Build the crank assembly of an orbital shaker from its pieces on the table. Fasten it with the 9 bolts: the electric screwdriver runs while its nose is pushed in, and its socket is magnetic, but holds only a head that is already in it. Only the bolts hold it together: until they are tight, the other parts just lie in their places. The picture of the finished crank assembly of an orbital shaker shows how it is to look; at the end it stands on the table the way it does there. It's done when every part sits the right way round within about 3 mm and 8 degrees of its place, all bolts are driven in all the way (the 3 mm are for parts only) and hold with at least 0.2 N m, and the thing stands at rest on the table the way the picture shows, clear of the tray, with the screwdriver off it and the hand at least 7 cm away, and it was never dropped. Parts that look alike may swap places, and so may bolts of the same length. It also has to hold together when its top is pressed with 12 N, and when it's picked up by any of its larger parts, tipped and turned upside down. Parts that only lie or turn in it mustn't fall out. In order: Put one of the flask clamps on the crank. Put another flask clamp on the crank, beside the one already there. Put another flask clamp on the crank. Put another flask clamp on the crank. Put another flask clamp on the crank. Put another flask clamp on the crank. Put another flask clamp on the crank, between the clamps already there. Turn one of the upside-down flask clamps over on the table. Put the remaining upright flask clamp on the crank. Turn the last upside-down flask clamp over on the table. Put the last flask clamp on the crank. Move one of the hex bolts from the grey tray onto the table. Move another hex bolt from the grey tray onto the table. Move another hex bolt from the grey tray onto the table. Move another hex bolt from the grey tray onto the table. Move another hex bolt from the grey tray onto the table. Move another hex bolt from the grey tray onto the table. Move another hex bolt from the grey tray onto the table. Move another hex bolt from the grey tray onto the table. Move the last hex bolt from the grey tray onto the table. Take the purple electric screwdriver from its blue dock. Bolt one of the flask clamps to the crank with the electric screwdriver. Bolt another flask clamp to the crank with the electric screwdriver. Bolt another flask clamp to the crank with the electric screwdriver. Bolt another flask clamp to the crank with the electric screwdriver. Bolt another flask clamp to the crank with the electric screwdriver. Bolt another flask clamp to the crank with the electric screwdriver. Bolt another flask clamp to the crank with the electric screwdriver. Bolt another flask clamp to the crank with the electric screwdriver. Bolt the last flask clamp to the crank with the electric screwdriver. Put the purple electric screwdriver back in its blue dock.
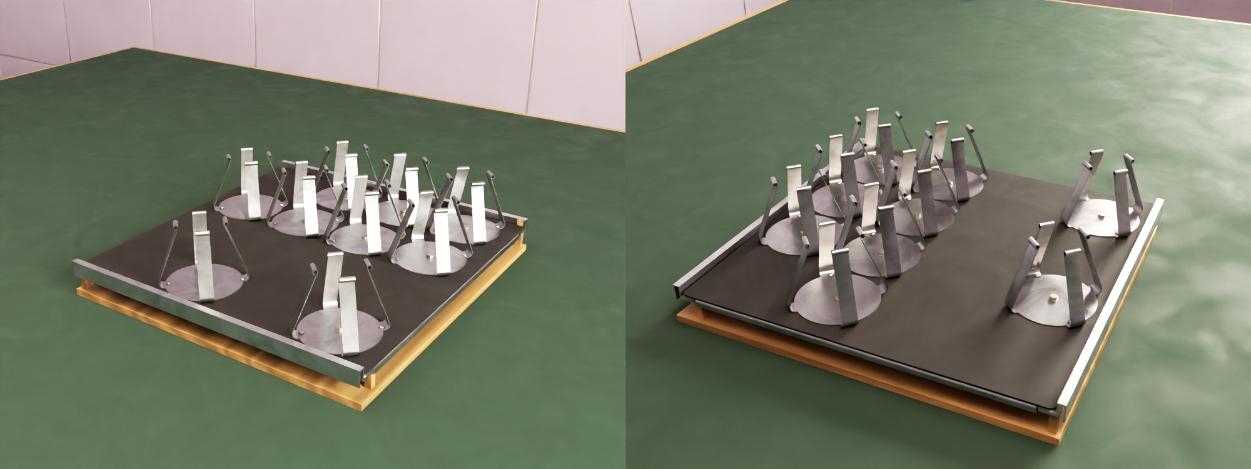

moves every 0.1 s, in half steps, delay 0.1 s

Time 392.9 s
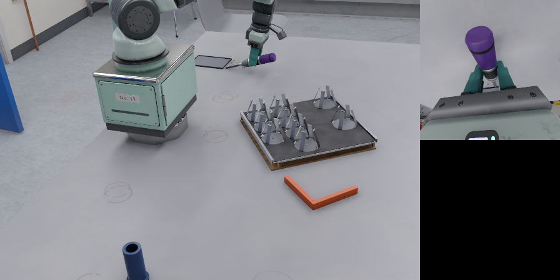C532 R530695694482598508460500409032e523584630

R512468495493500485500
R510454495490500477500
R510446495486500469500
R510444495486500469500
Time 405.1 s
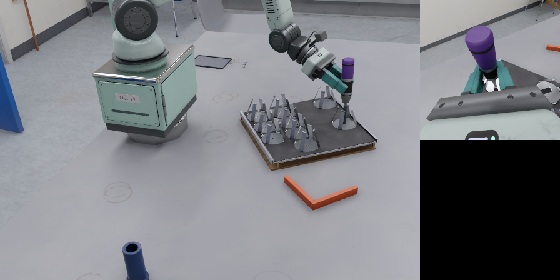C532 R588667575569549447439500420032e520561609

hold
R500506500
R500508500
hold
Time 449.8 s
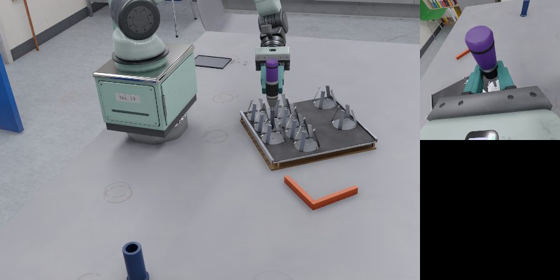C532 R533659561489549414401500513032e512553617

hold
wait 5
R500506502
R502520502
R502528502
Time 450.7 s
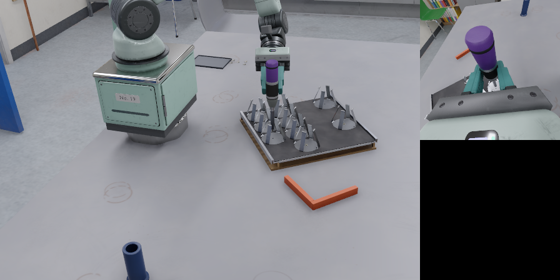C532 R533659561489550414401500513032e512553617

R502526502
R502518502
R500516502
R500510502
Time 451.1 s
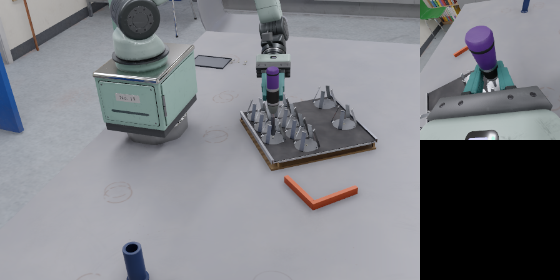C532 R533665561489549414401500513032e515558619

hold
hold
R500500500
hold
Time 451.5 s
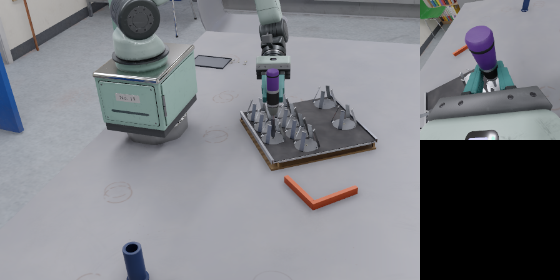C532 R533666561489550414401500513032e515559619

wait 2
R500498500
hold
R500500500
R500502500
R498502498
R498502496
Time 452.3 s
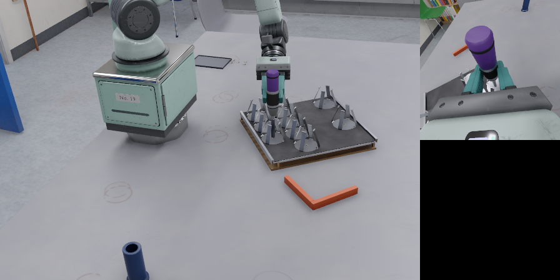C532 R533666561489550414401500513032e516559619

R502502496
R504504498
R504502502
R502502506
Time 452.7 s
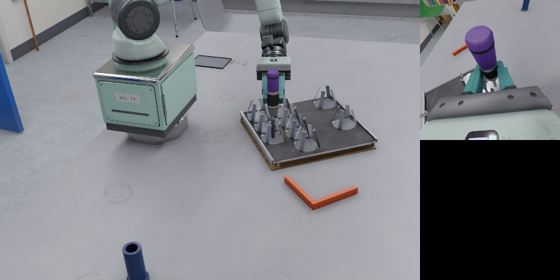C532 R534666561488550414401499513032e516559619

R498502504
R496502502
R496502498
R498502496
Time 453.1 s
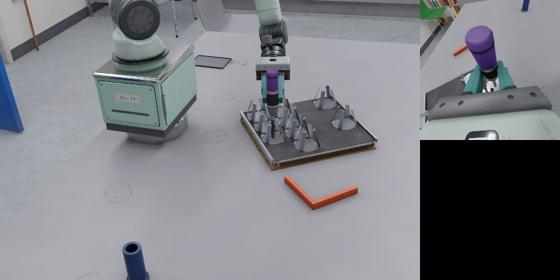C532 R533666561489549414401500513032e516560619

R502502496
R504502498
R504502500
R502502502
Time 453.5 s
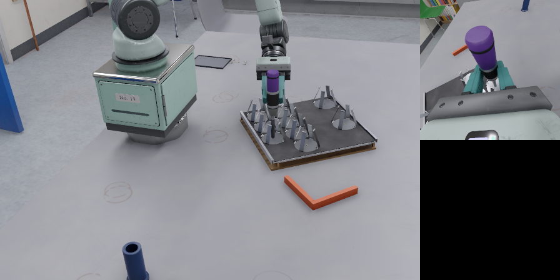C532 R533666561488550414401499513032e516559619

R500502502
R500502500
hold
R500502500
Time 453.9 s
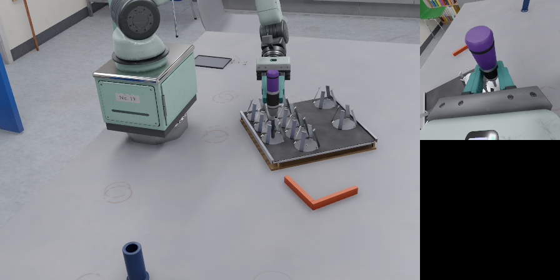C532 R533666561489549414401499513032e516560619

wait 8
R500504500
R500506500
R500506500
R500506500
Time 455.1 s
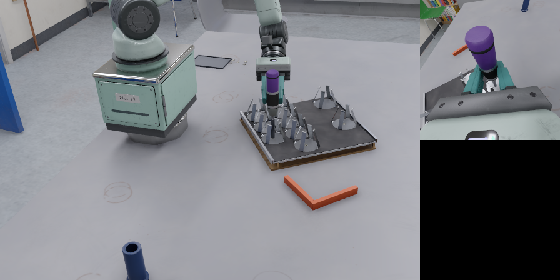C532 R533667561489549414401500513032e516560619

hold
hold
hold
R500506500
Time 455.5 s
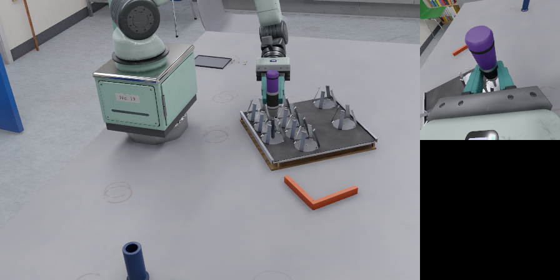C532 R533667561489549414401500513032e516560619

hold
hold
hold
hold
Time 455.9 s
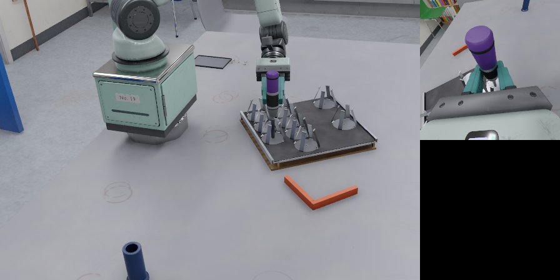C532 R533667561489549414401500513032e516560619

R500506500
hold
hold
hold
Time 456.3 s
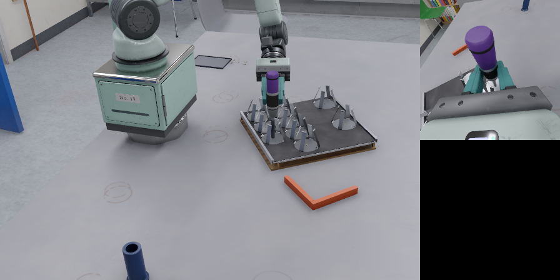C532 R533667561489549414401500513032e516561620

R500506500
hold
hold
R500506500
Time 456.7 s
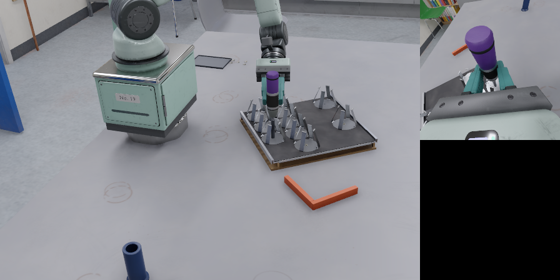C532 R533667561489549414401500513032e516561620

hold
hold
R500506498
hold
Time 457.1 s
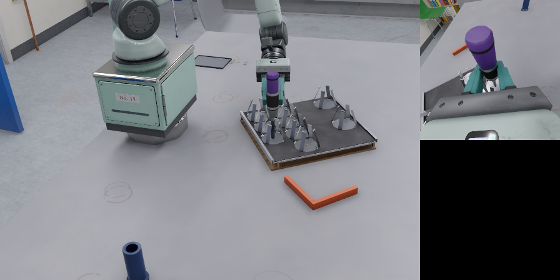C532 R533668561489549414401500513032e517561620

hold
R500506500
hold
hold
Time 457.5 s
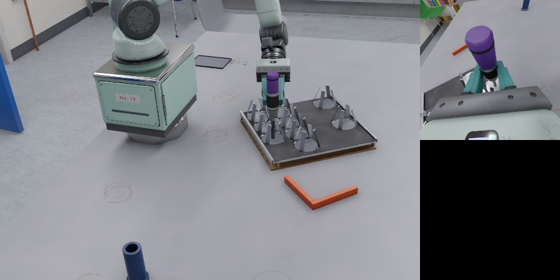C532 R533668561489549414401500513032e517561620

R500504500
hold
hold
hold
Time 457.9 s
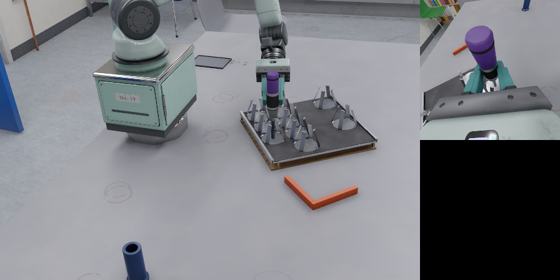C532 R533668561489549414401500513032e517561620

hold
hold
Re505502488
hold
hold
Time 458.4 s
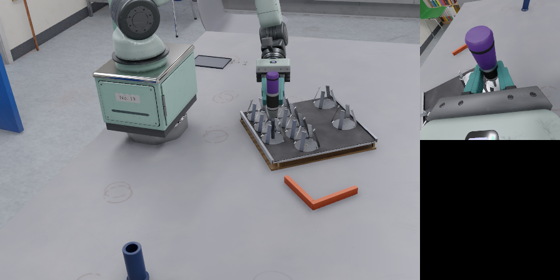C532 R533668561489549414401500513032e517561619

hold
R500498498
R500486498
R500472498
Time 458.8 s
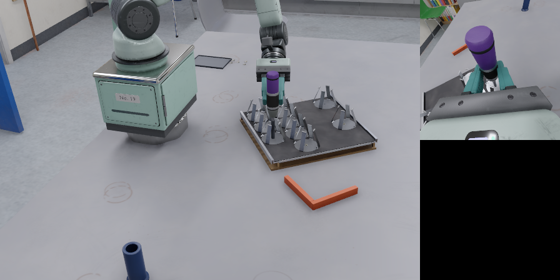C532 R533667561489549414401500513032e517561618

R500460496
R500458496
R500464496
R500474496
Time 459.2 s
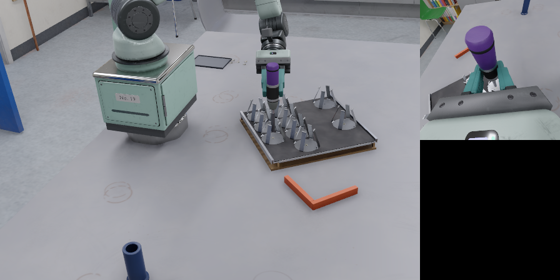C532 R533660560489550414401500513032e513555616

hold
hold
hold
hold
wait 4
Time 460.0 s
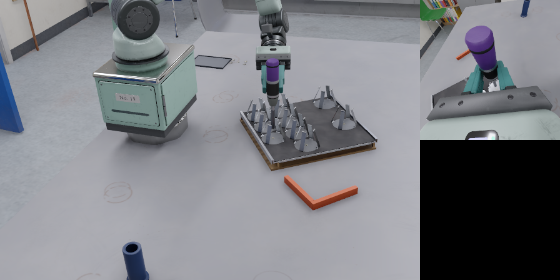C532 R533658560489550414401500513032e512552615

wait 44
R500496502
R500484502
R500464500
R502440500
R502424500
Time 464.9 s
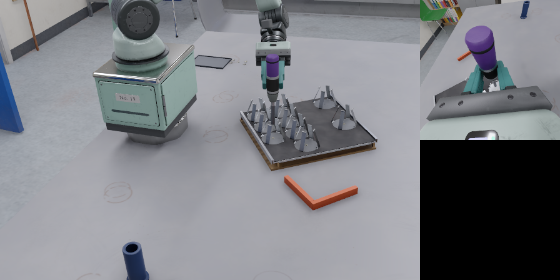C532 R533653560489550414401500513032e510550615

R500432506
R499452514502496500500
R505480540508490499500
R511502565514482499500
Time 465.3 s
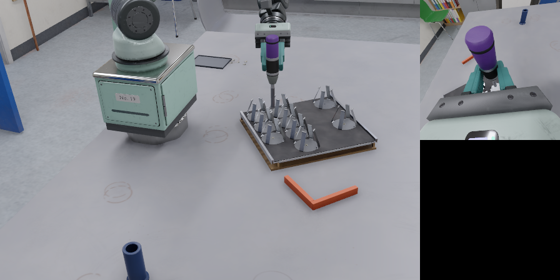C532 R533641562491551414401500511032e501540612

R515520591520476500500
R516530607524472500500
R515536613524472500500
R513536617524470502500
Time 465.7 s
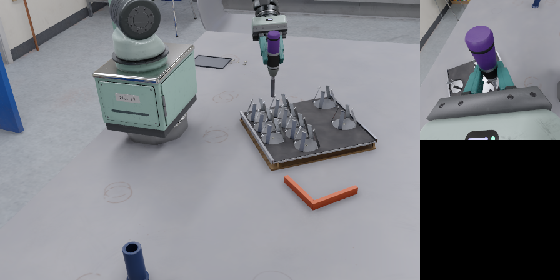C532 R537647584507565424400500491032e496538616

R511534614524472504500
R511534614524472504500
R515534611525472506500
R517536613525470508500
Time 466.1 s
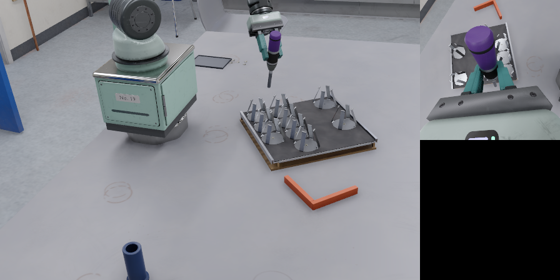C532 R539654607518577439404500471032e495538620

R517536613525470508500
R515536613523470508500
R513536613523472510500
R511536614523472512500
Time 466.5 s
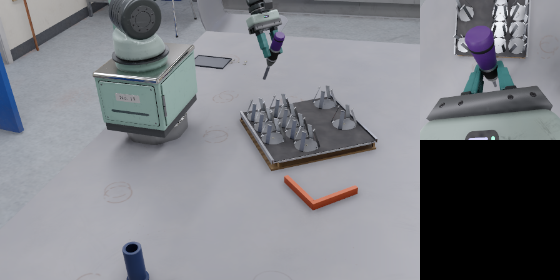C532 R541661627524586454411500454032e497541623

R511534614521470514500
R511534612519470515500
R511534615521470514500
R511534614519472515500
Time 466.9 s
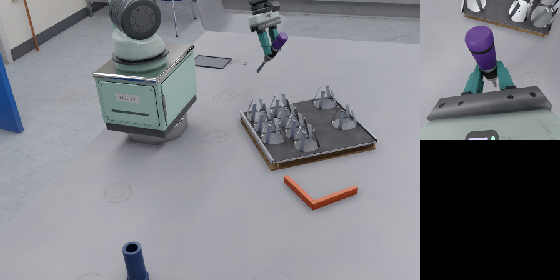C532 R544669654521594474424499435032e504550627

R511532612517472517500
R509532614517472519500
R507532614517470519500
R507530612517472519500
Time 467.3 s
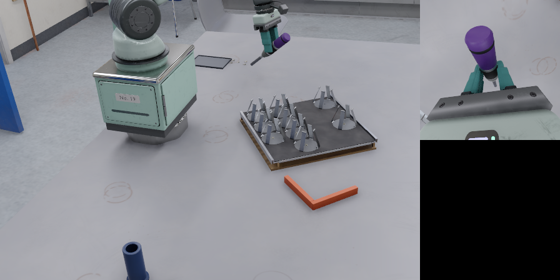C532 R545675674514598488437499422032e510558629

R507532612516472519500
R508530606514472519500
R503534590509476517500
R501536570507482513500
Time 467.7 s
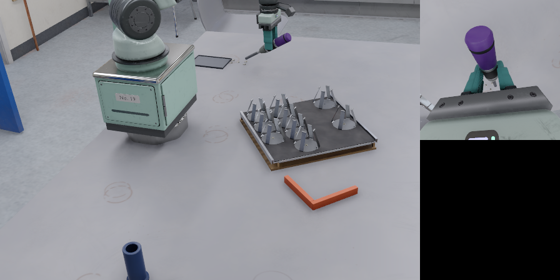C532 R546683698500600499456499410032e519580636

R501538544505488508500
R504532524504494504500
R503520508
hold
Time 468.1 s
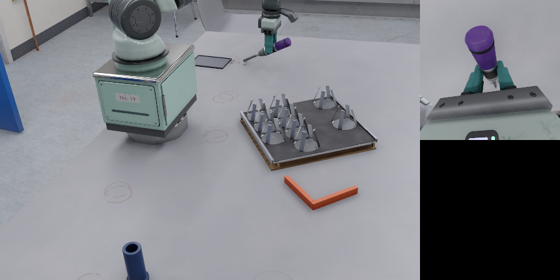C532 R546689705496600502460500408032e519589639

hold
hold
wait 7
R500500500500500502500
R500506500502500506500
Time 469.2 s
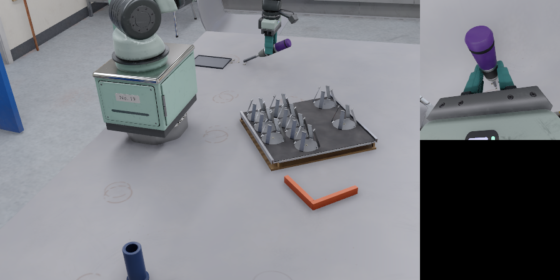C532 R546690705496600502460500408032e520590639

R498514500505500512500
R496520500507500515500
R494524502507498517500
R494520502507498513500
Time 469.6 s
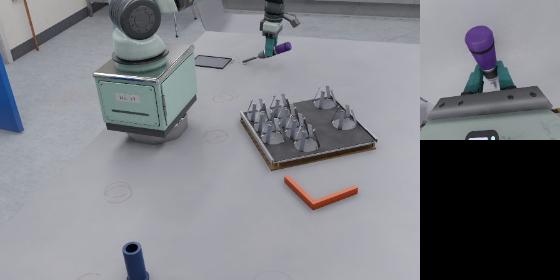C532 R546693705487599506461500408032e522596637

R492512505505500510500
R492504505
R492500505
hold
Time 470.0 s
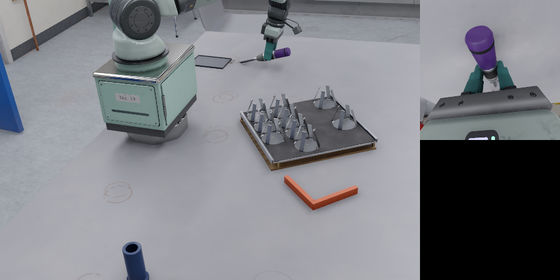C532 R545695705481598508461500408032e523599637

hold
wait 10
R498500500
hold
R496500502
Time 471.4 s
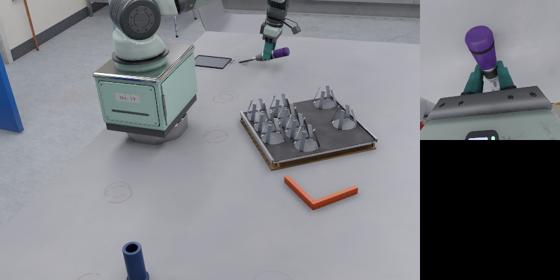C532 R544695706481598508461500408032e523599637

R492500505
R487500507
R483500509
R481500510
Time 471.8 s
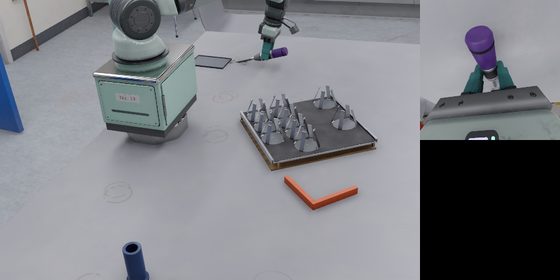C532 R541695707481598508461500408032e522598638

R479500510
R481500508
R483500507
R486500505
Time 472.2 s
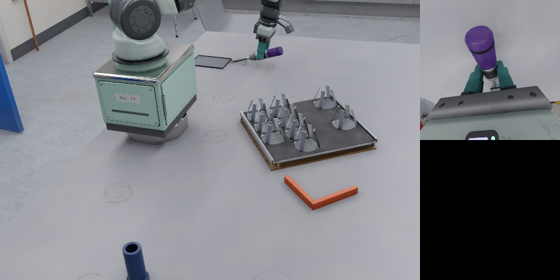C532 R538695708481598508461500408032e522597639

R490500505
R494500504
hold
hold
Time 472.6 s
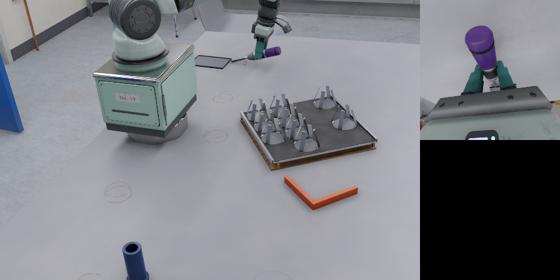C532 R536695709481598508461500408032e521596639

hold
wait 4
R500496500500500498500
R506490498500500496500
R512478495495500488500
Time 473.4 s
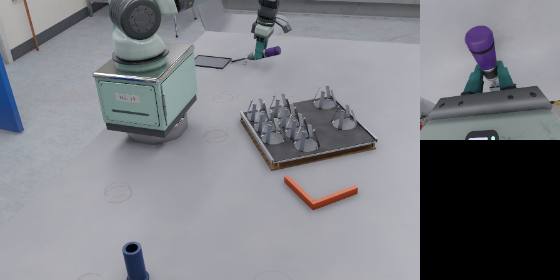C532 R536695709482598508461500408032e521596639

R516462495490500481500
R516450495488500473500
R515442493485500467500
R512448495488500471500
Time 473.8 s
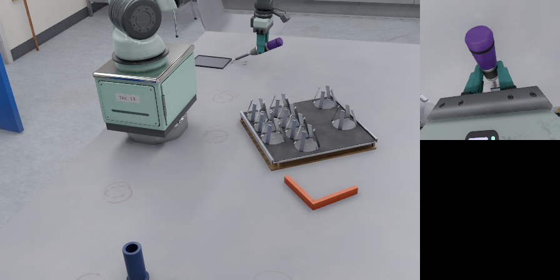C532 R539688708497600502461500408032e518588642

R508458497490500479500
R506478496495500488500
hold
hold
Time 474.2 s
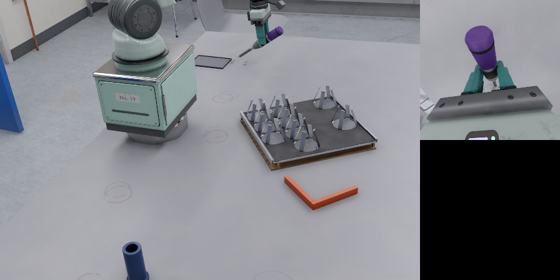C532 R541681707510599496461500408032e512578645

hold
hold
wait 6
R500496500
hold
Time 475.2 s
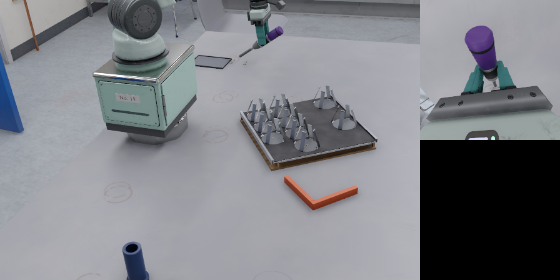C532 R541681707510599496461500408032e512578645

hold
hold
hold
hold
hold
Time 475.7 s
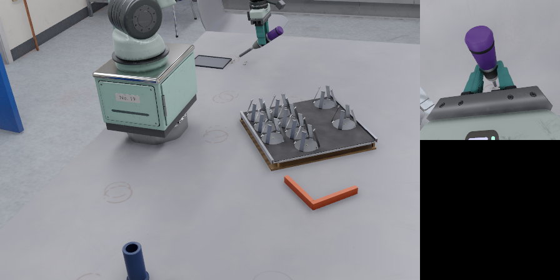C532 R541681707510599496461500408032e512578645

hold
hold
R500494496498502498500
R503484484498508494500
R505474461495514490500
